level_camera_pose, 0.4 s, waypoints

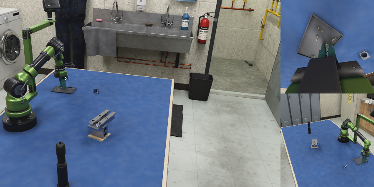R -486 813 1793, 9 99 7, -61 0 79, 11. Camera 832, 3 42 91, 100 -6 0
R378703698509599507439500579011

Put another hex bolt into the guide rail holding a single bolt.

R378704698509599507439500579000
